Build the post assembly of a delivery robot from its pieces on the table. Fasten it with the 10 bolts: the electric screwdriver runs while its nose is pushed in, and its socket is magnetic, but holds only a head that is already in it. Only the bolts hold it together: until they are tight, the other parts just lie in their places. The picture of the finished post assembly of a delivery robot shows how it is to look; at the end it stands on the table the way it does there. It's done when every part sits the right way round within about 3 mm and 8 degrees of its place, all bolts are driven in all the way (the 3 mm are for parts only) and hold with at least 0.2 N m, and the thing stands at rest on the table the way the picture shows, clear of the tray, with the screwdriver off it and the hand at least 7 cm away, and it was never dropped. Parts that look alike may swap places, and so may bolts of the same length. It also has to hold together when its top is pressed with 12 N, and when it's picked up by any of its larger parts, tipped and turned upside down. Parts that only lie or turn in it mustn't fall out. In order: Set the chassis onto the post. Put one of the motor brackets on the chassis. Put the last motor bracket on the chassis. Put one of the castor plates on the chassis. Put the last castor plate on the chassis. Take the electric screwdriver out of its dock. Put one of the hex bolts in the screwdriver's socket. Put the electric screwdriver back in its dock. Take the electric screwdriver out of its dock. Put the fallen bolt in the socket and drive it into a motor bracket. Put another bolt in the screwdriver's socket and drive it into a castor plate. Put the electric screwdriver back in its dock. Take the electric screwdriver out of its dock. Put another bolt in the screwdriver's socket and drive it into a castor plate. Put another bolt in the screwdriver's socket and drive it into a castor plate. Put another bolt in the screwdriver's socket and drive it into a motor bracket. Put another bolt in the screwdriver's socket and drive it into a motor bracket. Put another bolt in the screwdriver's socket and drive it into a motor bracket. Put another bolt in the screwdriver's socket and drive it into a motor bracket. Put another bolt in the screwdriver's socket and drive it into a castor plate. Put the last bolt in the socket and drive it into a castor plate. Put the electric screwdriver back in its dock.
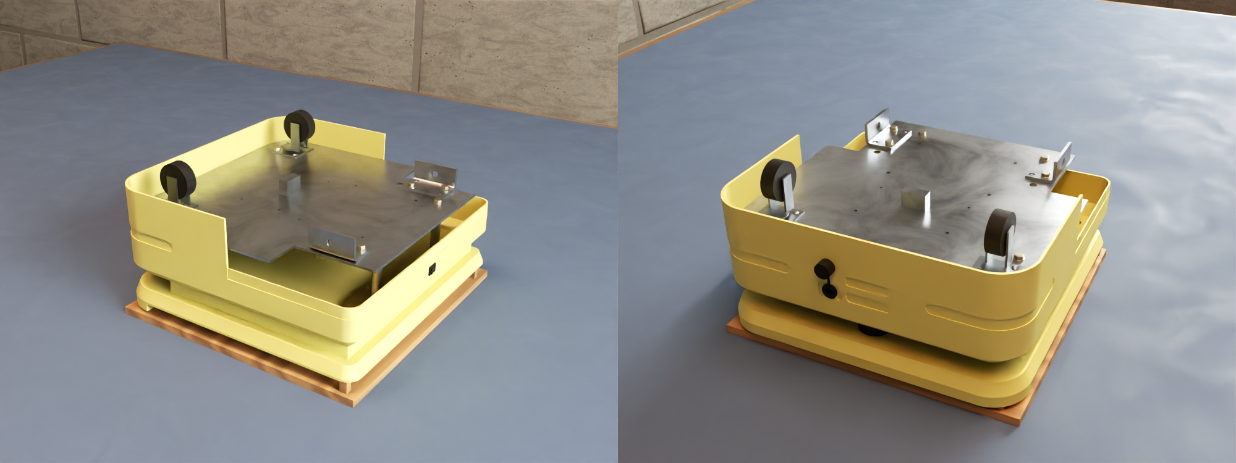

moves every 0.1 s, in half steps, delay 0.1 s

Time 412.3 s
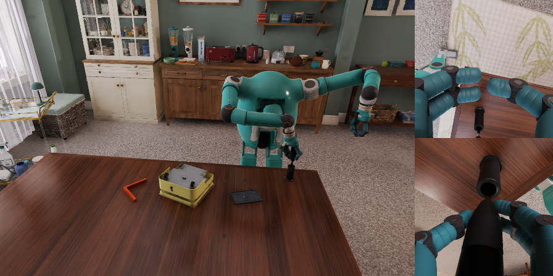C527 R619694569531595510442510581022t500480645i512518646m488520646e530639587 L701663574500600500507500400005t500512629i512489631m488490630e734599641

R500510500
R498510499
R500510500
R500508500
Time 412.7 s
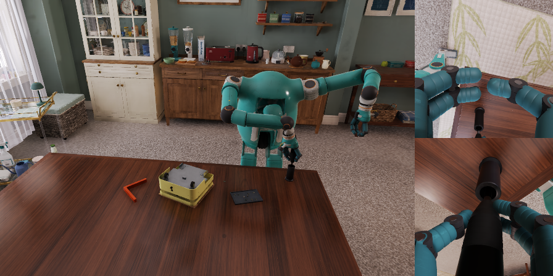C527 R619697569531595510442510581022t500480645i512518646m488520646e530640587 L701663574500600500507500400005t500512629i512489631m488490630e734599641

R499508502
R499510502
R500510500
R500508500
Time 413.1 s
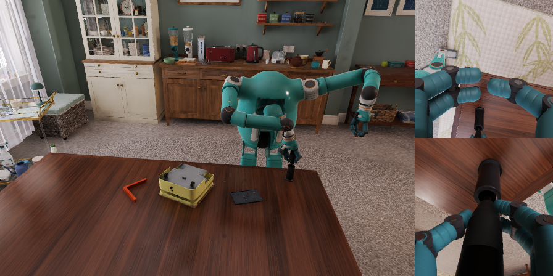C527 R619699569531595510442510581022t500480645i512518646m488520646e530642587 L701663574500600500507500400005t500512629i512489631m488490630e734599641

R500508500
R500508500
R498508499
R498508499
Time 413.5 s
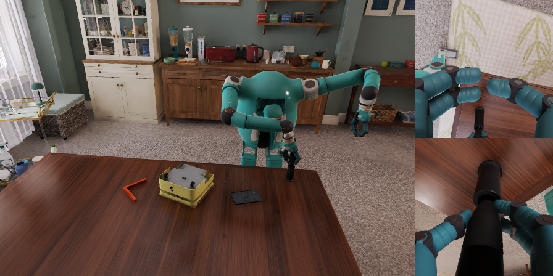C527 R619702569531595510442510581022t500480645i512518646m488520646e530643588 L701663574500600500507500400005t500512629i512489631m488490630e734599641

R500510500
R499510502
R499508502
R500498500
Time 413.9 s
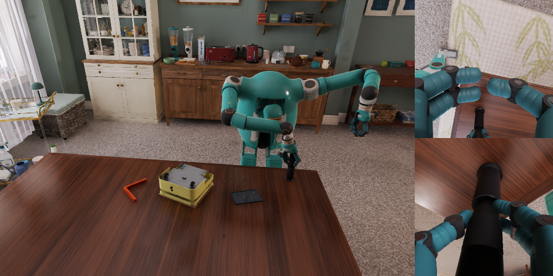C527 R618704569531595510442510581022t500480645i512518646m488520646e530644588 L701663574500600500507500400005t500512629i512489631m488490630e734599641

Rt500529486
hold
hold
Rm500471486
